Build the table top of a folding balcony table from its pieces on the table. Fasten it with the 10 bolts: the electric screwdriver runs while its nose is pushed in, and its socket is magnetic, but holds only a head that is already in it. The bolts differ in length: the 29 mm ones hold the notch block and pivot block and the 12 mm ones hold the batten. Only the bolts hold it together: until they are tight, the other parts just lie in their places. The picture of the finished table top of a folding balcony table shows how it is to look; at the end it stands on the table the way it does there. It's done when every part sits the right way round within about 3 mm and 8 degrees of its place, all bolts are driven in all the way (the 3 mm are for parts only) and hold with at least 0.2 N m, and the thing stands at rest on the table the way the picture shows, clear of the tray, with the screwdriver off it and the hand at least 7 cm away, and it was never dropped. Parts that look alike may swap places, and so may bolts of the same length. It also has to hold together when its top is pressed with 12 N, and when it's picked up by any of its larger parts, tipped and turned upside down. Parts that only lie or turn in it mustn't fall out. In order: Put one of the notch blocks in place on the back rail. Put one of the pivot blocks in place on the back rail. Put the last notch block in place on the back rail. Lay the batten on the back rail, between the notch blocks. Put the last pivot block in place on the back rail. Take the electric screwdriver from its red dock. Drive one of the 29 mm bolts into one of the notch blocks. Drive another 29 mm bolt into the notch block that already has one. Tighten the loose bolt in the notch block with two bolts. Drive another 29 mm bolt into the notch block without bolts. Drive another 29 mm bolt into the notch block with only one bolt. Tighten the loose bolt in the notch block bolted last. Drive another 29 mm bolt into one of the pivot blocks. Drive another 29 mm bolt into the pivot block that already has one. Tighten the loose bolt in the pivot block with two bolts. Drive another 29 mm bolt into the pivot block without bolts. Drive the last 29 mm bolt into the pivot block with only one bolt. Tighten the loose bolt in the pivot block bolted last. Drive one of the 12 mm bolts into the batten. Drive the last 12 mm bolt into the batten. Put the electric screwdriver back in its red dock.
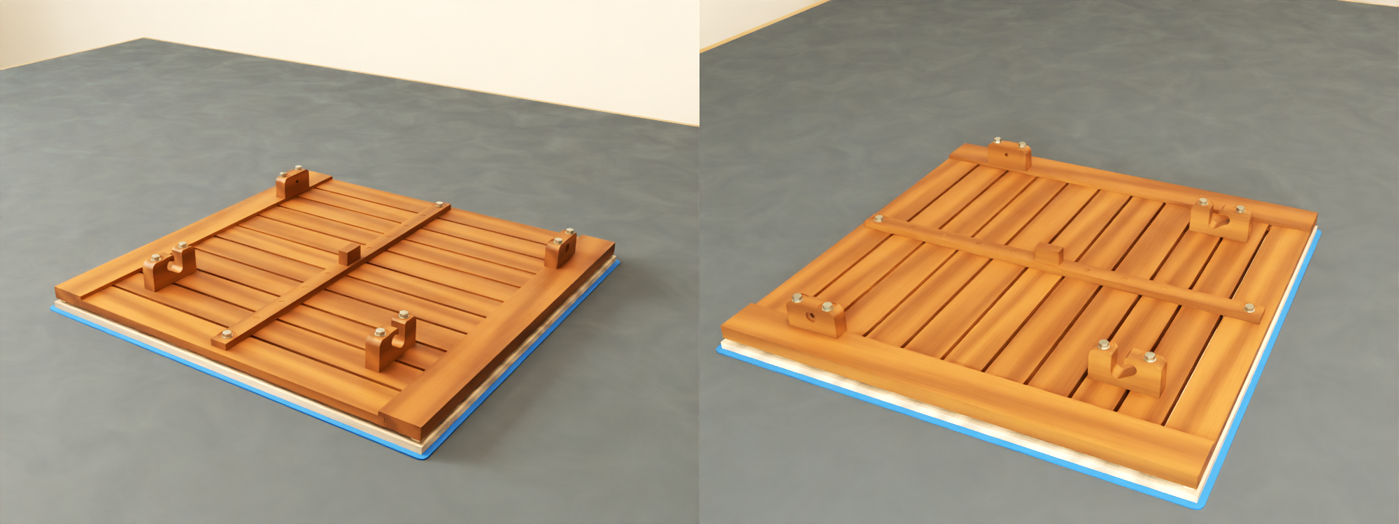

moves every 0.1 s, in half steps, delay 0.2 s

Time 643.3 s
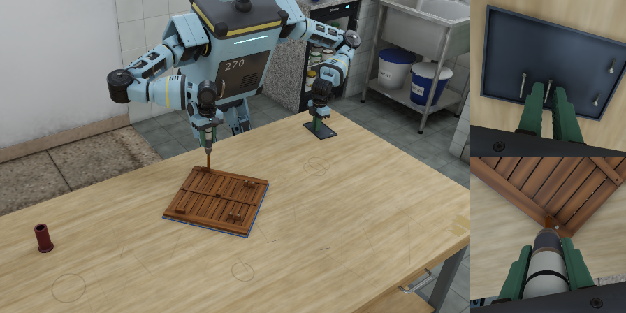C535 R481750626501600498418500443031e403693632 L602786715500600500547500412012e638704778

L501506499
hold
L500504500
L499506501
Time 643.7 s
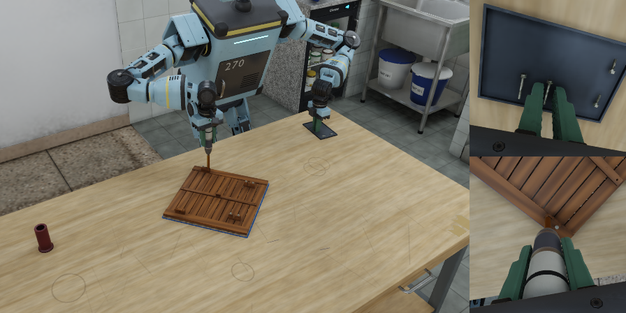C535 R481750626501600498418500443031e403693632 L602787715500600500547500412012e638704777

R500498500500500500500 L500500500
hold
hold
hold
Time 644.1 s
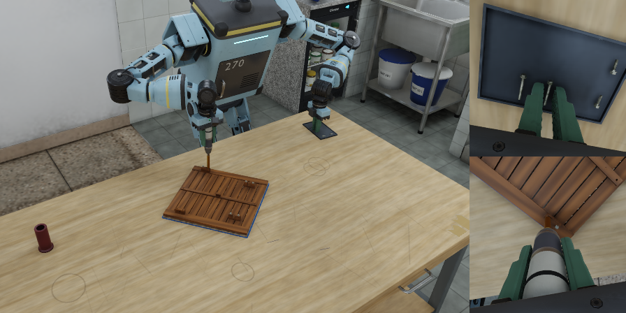C535 R481749626501600498418500443031e403693632 L602787715500600500547500412012e638705777

hold
hold
hold
hold
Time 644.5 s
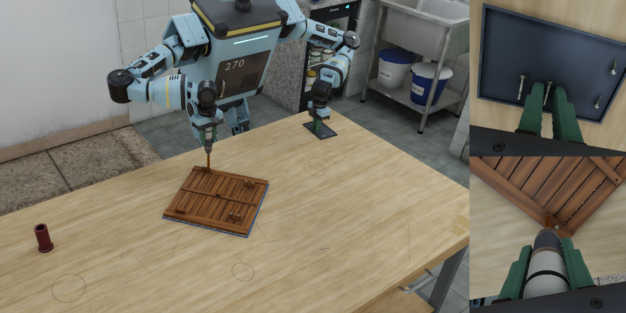C535 R481749626501600498418500443031e403693632 L602787715500600500547500412012e638705778

hold
R500504500
R500508500
R501512499
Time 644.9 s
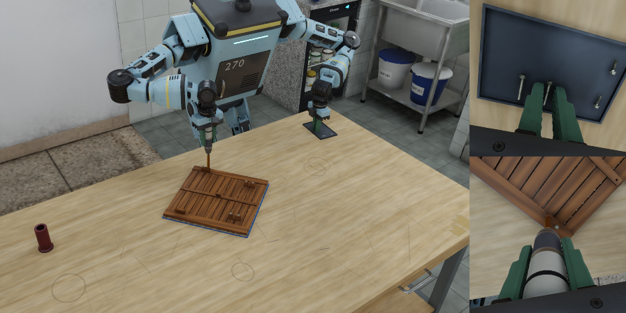C535 R481749626501600498418500443031e403693632 L602787715500600500547500412012e638705778

hold
hold
hold
hold
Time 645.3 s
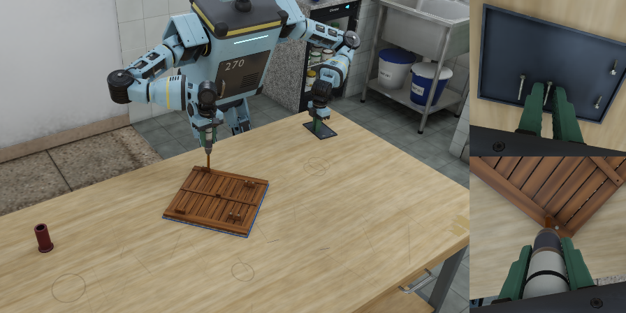C535 R481750626501600498418500443031e404693632 L602787715500600500547500412012e638705777

hold
hold
hold
hold
